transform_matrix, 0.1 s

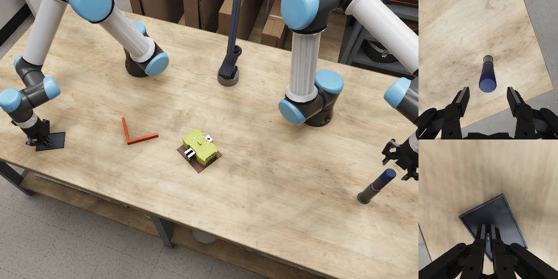R 586 -605 28, 0 0 -100, -100 1 0, 6. L 392 670 266, 0 0 -100, 50 87 0, 62. Camera 1011 281 1221, -47 -18 -86, -34 94 -1
right matrix: -0.008 -1.000 0.003 0.586 -1.000 0.008 0.000 -0.605 0.000 -0.003 -1.000 0.028; gripper: 0.006
left matrix: -0.865 0.501 -0.001 0.392 0.501 0.865 -0.004 0.670 -0.001 -0.004 -1.000 0.266; gripper: 0.062

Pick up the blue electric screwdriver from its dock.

right matrix: -0.008 -1.000 0.003 0.586 -1.000 0.008 -0.003 -0.605 0.003 -0.003 -1.000 0.032; gripper: 0.003
